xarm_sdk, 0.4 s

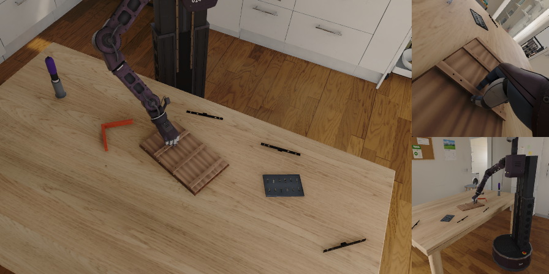R 438 -263 29, 1 1 -100, 93 38 1, 6, tips 13 25 104, 13 50 106, 6 37 57, -8 35 50, -18 34 45. Base. Camera 1277 -573 1208, -54 30 -79, 42 91 6
arm.set_servo_cartesian([438.0, -262.9, 28.5, 179.4, -0.5, 112.1])
arm.set_gripper_position(59)
arm.move_thumb(12.9, 25.2, 104.5)
arm.move_index(13.0, 49.8, 106.1)
arm.move_middle(5.8, 36.9, 56.5)
arm.move_ring(-8.2, 34.8, 49.9)
arm.move_little(-18.1, 33.8, 45.1)
base.move(0.0, 0.0, 0.0)

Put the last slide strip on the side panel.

arm.set_servo_cartesian([438.1, -262.9, 28.4, 179.4, -0.5, 112.1])
arm.set_gripper_position(134)
arm.move_thumb(12.9, 19.2, 104.4)
arm.move_index(12.0, 55.5, 105.9)
arm.move_middle(5.8, 37.0, 57.7)
arm.move_ring(-8.2, 34.8, 50.5)
arm.move_little(-18.0, 33.8, 46.5)
base.move(0.1, 0.2, 0.0)
